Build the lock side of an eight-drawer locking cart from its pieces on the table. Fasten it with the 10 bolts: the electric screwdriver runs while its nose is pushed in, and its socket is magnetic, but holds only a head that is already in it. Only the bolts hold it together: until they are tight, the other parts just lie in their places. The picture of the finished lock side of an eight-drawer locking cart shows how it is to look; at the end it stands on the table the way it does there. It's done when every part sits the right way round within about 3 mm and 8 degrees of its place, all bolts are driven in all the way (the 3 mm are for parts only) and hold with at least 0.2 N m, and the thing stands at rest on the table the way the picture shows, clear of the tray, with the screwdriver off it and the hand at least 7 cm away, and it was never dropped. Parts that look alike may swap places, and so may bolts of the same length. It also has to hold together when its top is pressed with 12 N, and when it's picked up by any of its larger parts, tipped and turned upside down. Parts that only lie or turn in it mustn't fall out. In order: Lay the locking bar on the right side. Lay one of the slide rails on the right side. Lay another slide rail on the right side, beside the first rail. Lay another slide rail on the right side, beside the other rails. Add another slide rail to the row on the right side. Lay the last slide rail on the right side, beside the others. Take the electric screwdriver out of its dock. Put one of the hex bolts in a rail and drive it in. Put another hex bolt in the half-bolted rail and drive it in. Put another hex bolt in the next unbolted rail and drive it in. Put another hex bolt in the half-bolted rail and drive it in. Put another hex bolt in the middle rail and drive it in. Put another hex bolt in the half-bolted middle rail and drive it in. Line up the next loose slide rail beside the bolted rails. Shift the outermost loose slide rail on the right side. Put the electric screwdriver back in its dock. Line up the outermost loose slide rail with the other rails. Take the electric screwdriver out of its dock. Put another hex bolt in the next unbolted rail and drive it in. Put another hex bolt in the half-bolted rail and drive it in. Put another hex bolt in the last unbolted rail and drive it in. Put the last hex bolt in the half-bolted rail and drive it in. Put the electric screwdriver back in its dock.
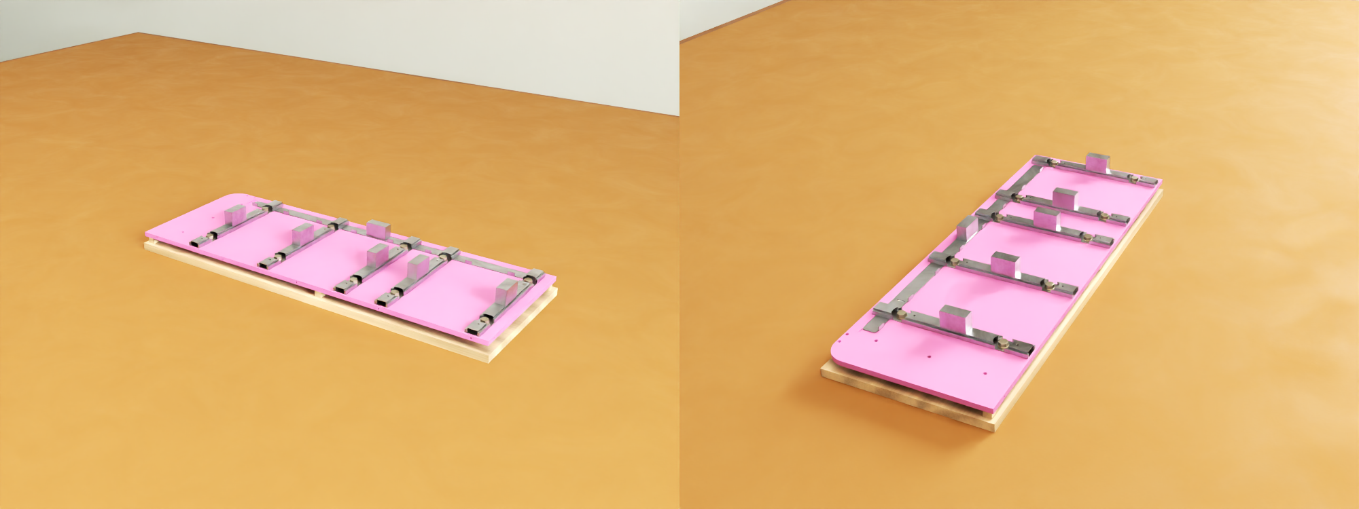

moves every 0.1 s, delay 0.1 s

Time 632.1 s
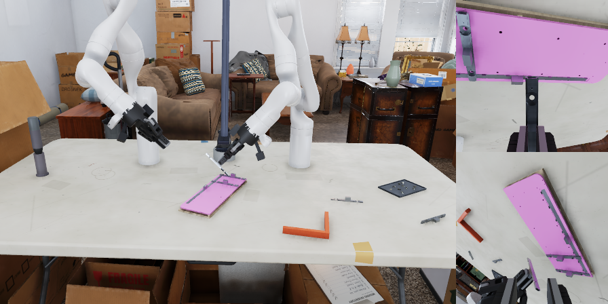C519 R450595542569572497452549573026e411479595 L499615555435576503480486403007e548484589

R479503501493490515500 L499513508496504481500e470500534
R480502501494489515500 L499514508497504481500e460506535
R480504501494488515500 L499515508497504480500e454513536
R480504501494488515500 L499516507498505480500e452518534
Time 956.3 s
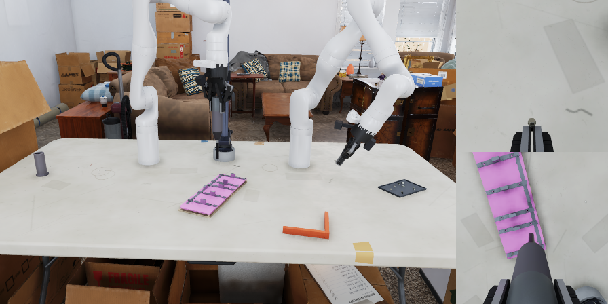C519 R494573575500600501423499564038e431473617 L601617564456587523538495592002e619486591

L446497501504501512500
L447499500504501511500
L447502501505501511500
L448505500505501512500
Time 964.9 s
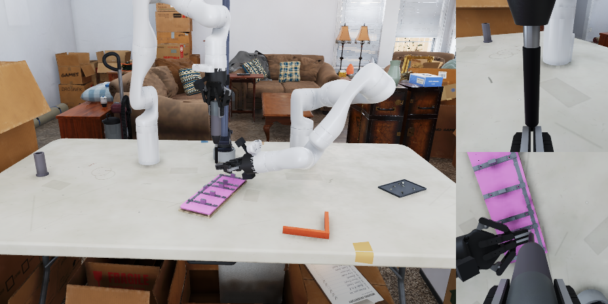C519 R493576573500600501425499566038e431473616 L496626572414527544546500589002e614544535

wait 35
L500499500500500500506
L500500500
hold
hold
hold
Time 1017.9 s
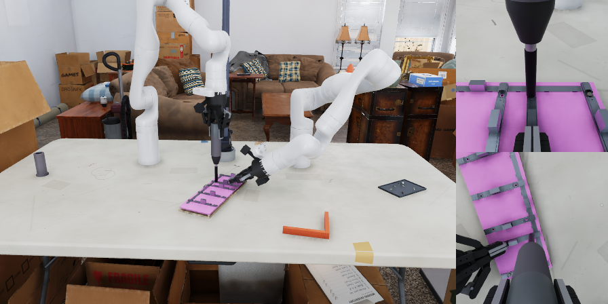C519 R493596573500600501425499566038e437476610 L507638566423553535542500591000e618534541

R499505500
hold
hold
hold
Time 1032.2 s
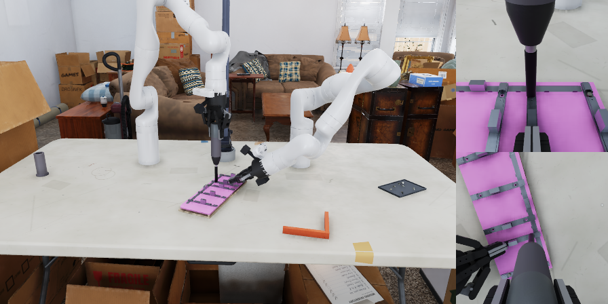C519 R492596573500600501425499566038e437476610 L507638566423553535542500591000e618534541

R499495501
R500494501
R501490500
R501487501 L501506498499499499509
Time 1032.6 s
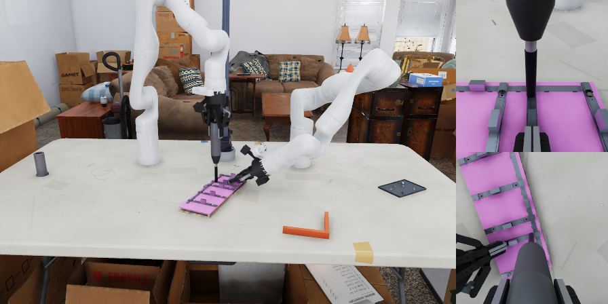C519 R492595573500600501425500566038e436475611 L507638566423553535542500591000e618534541

R502487501 L501502499
R503488502 L502496499
R502492502 L506487498500500498500
L510478496501499499514
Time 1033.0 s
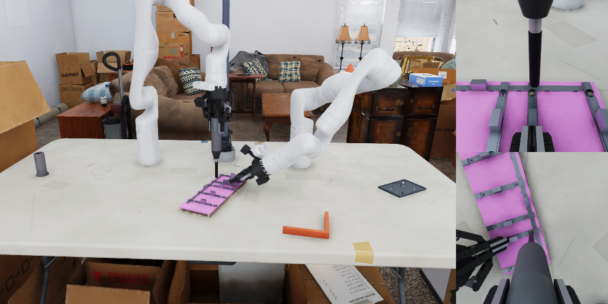C519 R493590573500600501425499566038e435475612 L508637566423554534541500591005e619533542

L516479492505496496504
L520484491510492492500
L522487490512490490500
L523488491512489490500
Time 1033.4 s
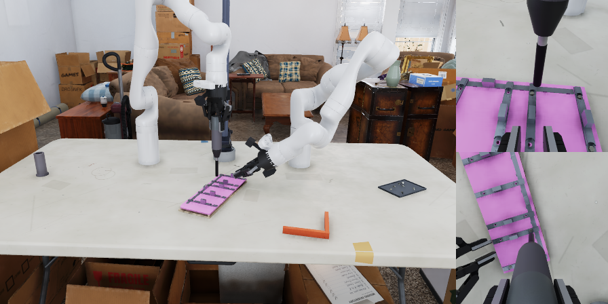C519 R493590574500600501425499566038e435475613 L515629563425557533533489594008e617516551

L525490493511489491500
L527492496511489491500
L528495498512489490500e491477517
L527496498512488490500
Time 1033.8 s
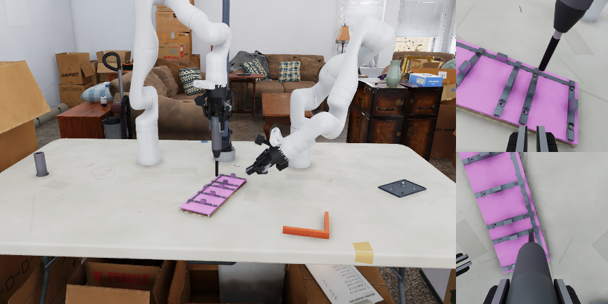C519 R493590574500600501425499566038e435475613 L526625560428562531514470594008e614505559

L526497499511488491500
L527497501510488491500
L528498502510488491500
L529500502511488491500
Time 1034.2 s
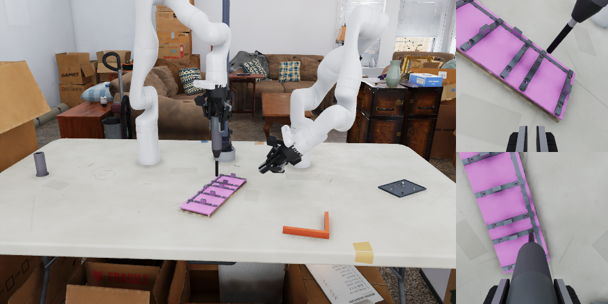C519 R493590574500600501425499566038e435475613 L536623560431566529495456590008e613500564

L529501502511488491500
L528500502510487491500
L528499502510487491500
L529499502510487491500
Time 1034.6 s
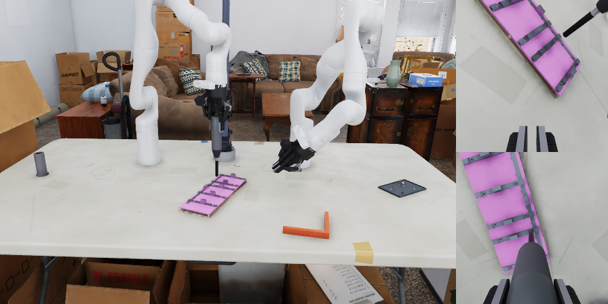C519 R493590574500600501425499566038e435475613 L550623561435571526470444577008e611494571

L529499501510487491500
L528500502510487491500
L528500502509487492500
L528500503509486492500
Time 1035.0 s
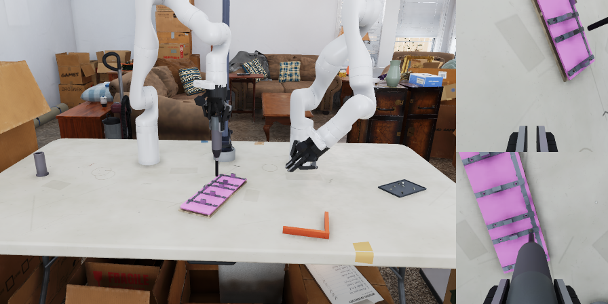C519 R493590574500600501425499566038e435475613 L562623562439575524449439560008e610491575

L529500503509486491500
L528500503509486492500
L528500502508485492500e494495505
L529499503508485492500
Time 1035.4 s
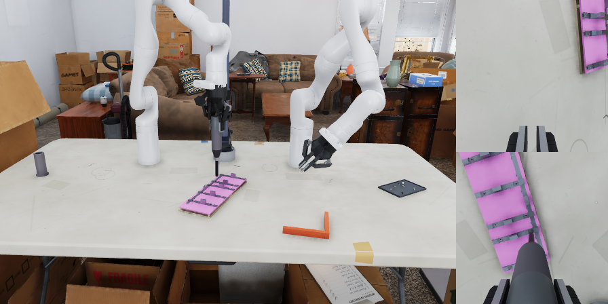C519 R493590574500600501425499566038e435475613 L574623563442579522431439539008e609488578

L528499503508486492500
L529500502508485492500
L529499501508485492500
L529498501508485493500
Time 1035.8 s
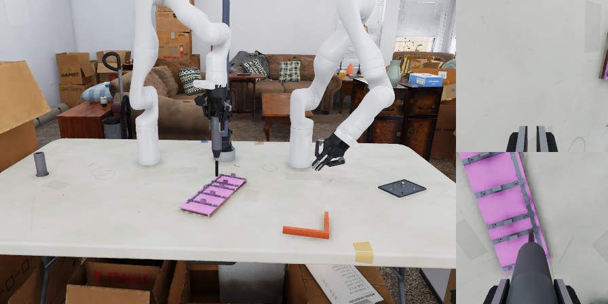C519 R493590574500600501425499566038e435475613 L587623564447583518418444515008e608487581

L528499502508485493500
L528499502507484493500
L528499501507484493500
L528499502507484493500
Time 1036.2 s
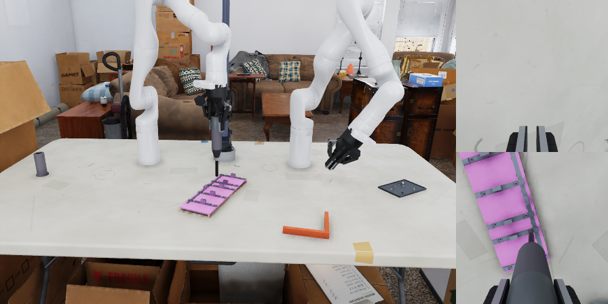C519 R493590574500600501425499566038e435475613 L597622565451586516413451493008e608486581

L528500502507484493500
L528500501506484493500
L529499502506484494500
L528499503506484494500
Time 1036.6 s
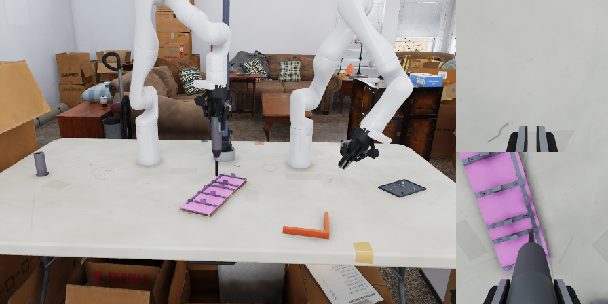C519 R493590574500600501425499566038e435475613 L609622566456589513413462468008e608486582

L529499503506483493500
L528499503505483494500
L529499503505483494500
L529499503505483494500
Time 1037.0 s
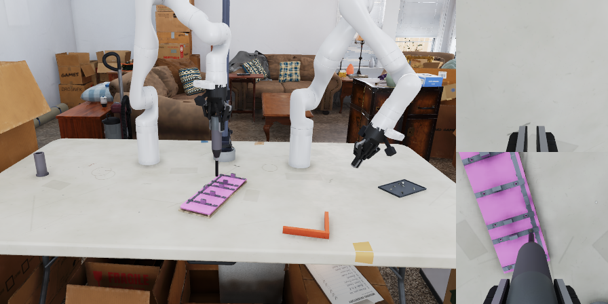C519 R493590574500600501425499566038e435475613 L621621567460591511422472444008e609486582

L529499503505483494500
L529499503504483494500
L529498503504483495500
L529499503504483495500
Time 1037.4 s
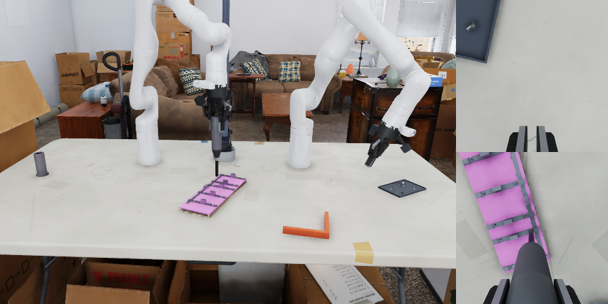C519 R493590574500600501425499566038e435475613 L635620569466594507439484423008e612488581

L529501502504483495500
L528503502504482495500
L528506502503482495500
L526510502503482495500e507510489
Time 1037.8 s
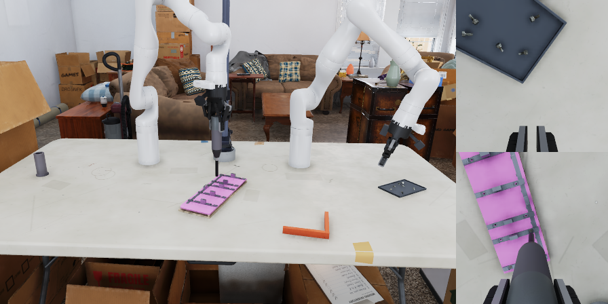C519 R493590574500600501425499566038e435475613 L646621570471595505457492410008e614490579

L522516502503482495500
L516520501502483495500
L510524501502484496500
L504525501502486497500
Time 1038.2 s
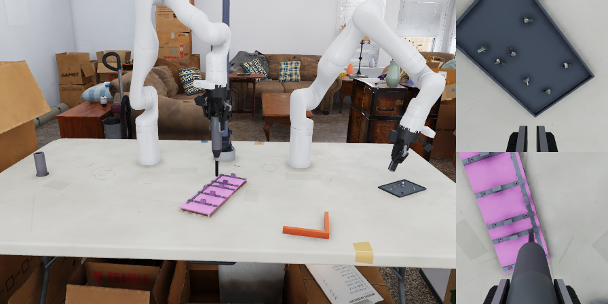C519 R493590574500600501425499566038e435475613 L656628571477597502485498401008e619496573

L501526500501491498500
L500523500
L500514500
hold
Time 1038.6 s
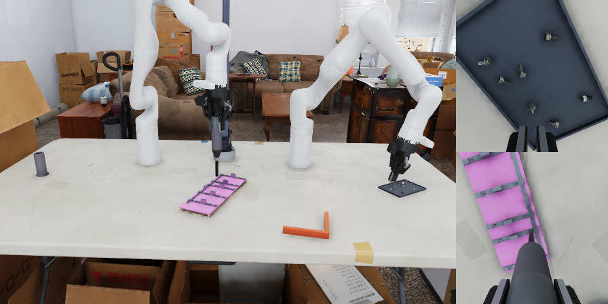C519 R493590574500600501425499566038e435475613 L657638571478598501496500400008e622500570

hold
hold
hold
hold
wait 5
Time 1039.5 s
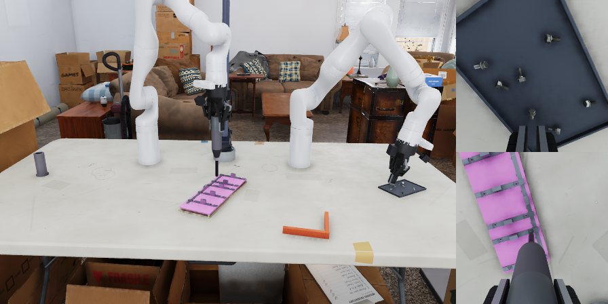C519 R493590574500600501425499566038e435475613 L656639571479598501495500400008e622500570

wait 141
L500502500500501500500
L500505500
L500506500500501500500
L500504500
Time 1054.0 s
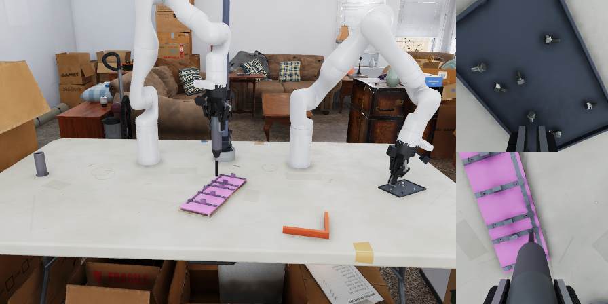C519 R493590574500600501425499566038e435475613 L657640571479598501494500400008e623501569

L500504500
L500504500
L500505500
L501504500
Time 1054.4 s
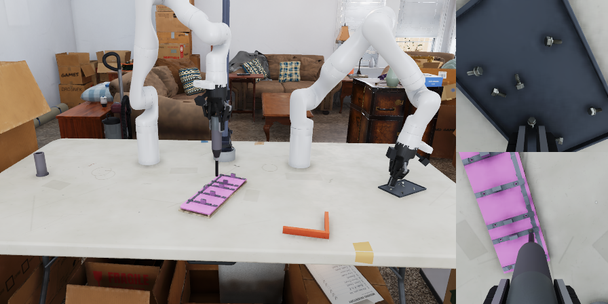C519 R493590574500600501425499566038e435475613 L657642571479598501494500400008e624502568

hold
hold
hold
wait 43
L500502500500500500497
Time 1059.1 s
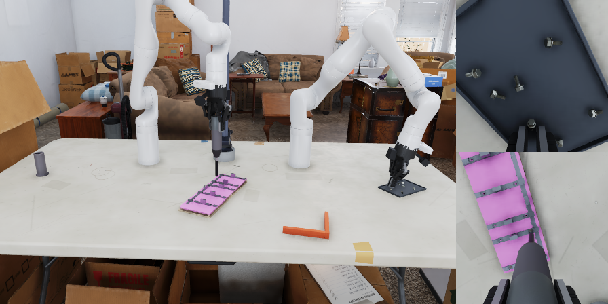C519 R493590574500600501425499566038e435475613 L657642571479598501494499400008e624502568

hold
hold
L500502500
hold
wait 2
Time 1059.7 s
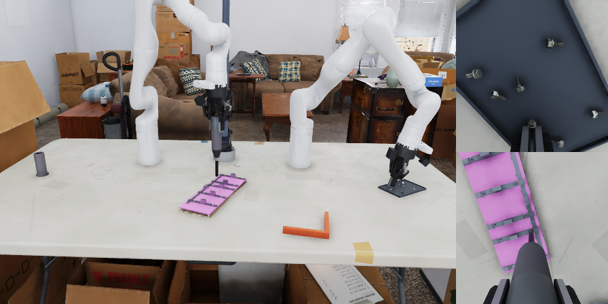C519 R493590574500600501425499566038e435475613 L657642571479598501494499400002e624502568

hold
hold
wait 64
R500497500500499500500 L500500500
R501490500500497500500 L500492500
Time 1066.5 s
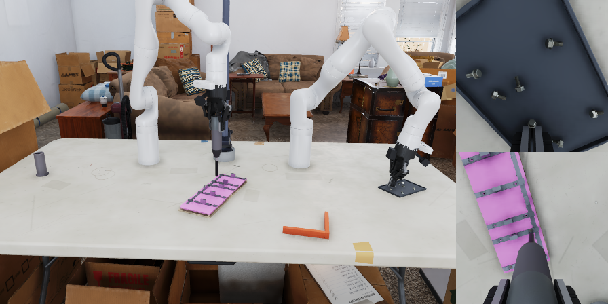C519 R493590574500600501425499566038e435475613 L657642571479598501494499400002e624502569

R501483500500493500500 L500483500500501500500
R501480500500488500500 L500475498499507501500
R502482499500483500500 L497475499499512503500
R503483498499481500500 L493475499499516504500
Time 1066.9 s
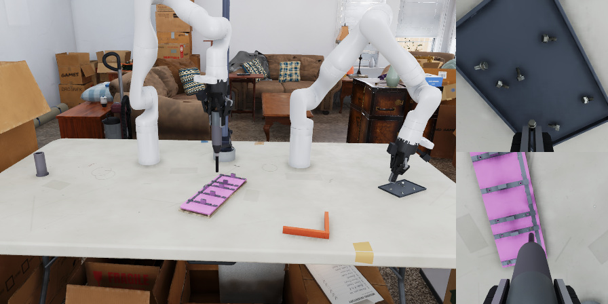C519 R493584574500600501418499558038e433474614 L657636571478598501490499400002e622499571

R505484497499481500500 L488477499498518505500
R508485497500482500500 L482480498498519505500
R510487496501482500500 L479484499498519506500
R511490495500481500500 L474490497497519506500
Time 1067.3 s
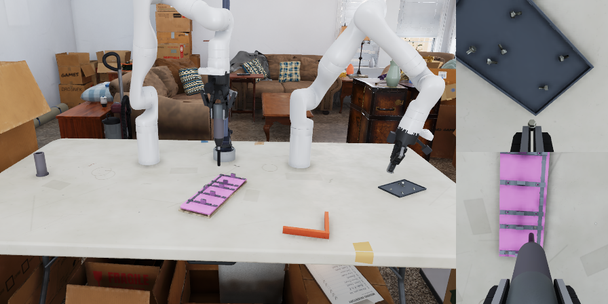C519 R496577572499600501405499530038e433475612 L651625570473596505463494407002e617493576

R513491494500481500500 L474493497497518506500
R514493494500481500500 L472495497497518506500
R514495495500482500500 L472495497497518506500
R514495495500482499500 L472495497496518506500e492496502
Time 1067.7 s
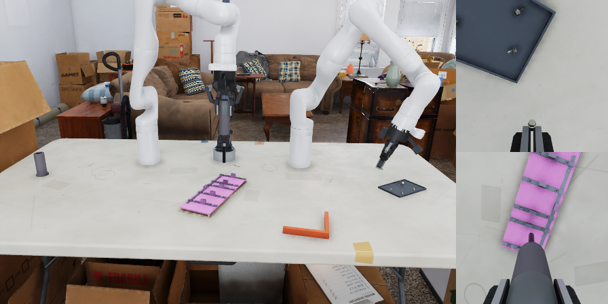C519 R501574570499600501400499506038e436476609 L641623569467594508443487419002e615490578

R514495495500482500500 L472496498496517507500
R512495494500484500500 L473496498496517507500
R510497496500488500500 L472496498495517507500
R506497498500494499500 L472496498495517507500
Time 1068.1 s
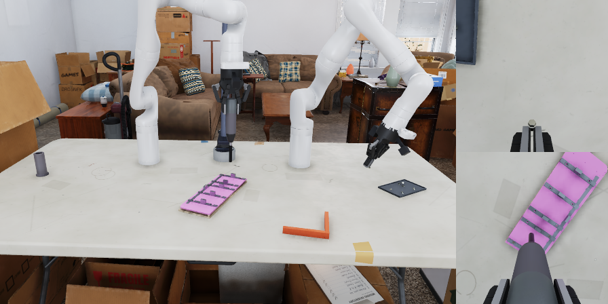C519 R507573568499600501402499478038e440478604 L628621567461591513424475440002e612488580

L473495498495517507500
L473496496494517507500
L473496497494517507500
L472496497494517508500
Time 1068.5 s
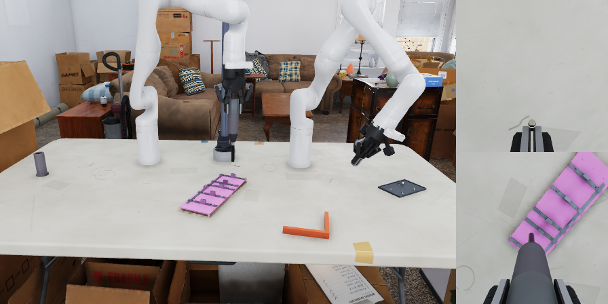C519 R508573568499600501403499475038e440479604 L618619566456589515415465460002e610487581

L472495497494516508500
L473495498494516508500
L473496498493516508500
R500499500 L473497499493516508500
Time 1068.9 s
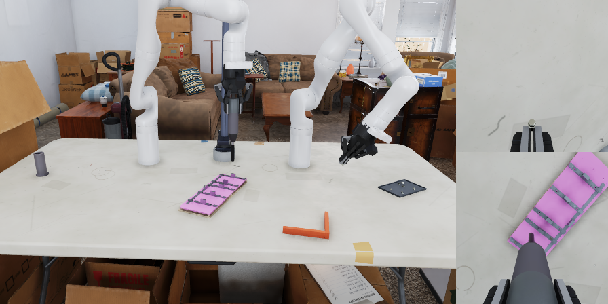C519 R508572568499600501403500475038e440478604 L606617565451585519413453485002e609486582

L473497499493515509500
L472497498492515509500
L472499498492515509500
L472501497492516509500
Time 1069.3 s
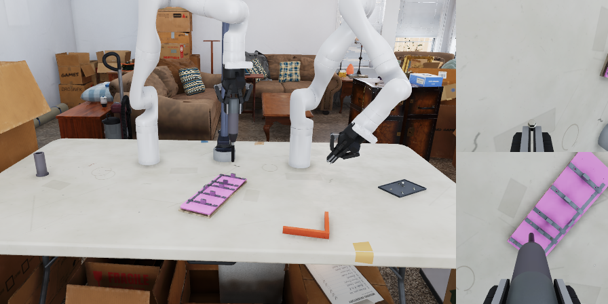C519 R508573568499600501403500475038e440478604 L593616564445581522420442514002e609486582

L473502497492515509500
L473502497492514509500
L474502497492514509500
L474503497491514509500
